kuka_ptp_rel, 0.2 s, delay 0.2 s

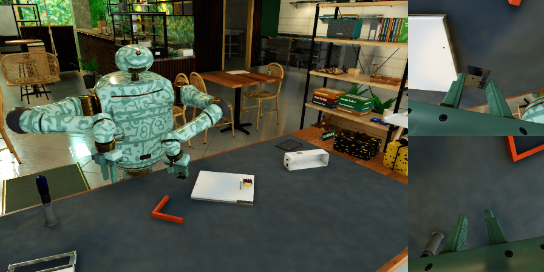R joints 116 55 -102 117 130 -104 -27, 459 -245 941, 0 -1 -100, 86 51 0, 30. L joints 102 11 -107 96 139 -116 -112, 414 76 841, -24 34 -91, -81 -58 -1, 37. Torso joints 244. Base. Camera 1441 -430 1505, -79 48 -39, 52 85 0

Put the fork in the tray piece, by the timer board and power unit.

L: GRIP(0.0)
SET_base({forward 6.8, left 48.5, turn_left -0.08})
